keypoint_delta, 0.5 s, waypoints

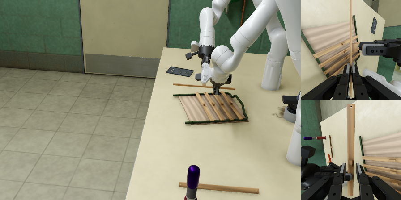R 269 686 1481, -8 71 -70, 8 71 70, 26. L 312 704 1427, 8 71 70, 8 -71 70, 3. Camera 884, 1 48 88, 100 -3 0

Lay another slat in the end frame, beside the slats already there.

R500513487499500500499500500 L500500500500504497501497504
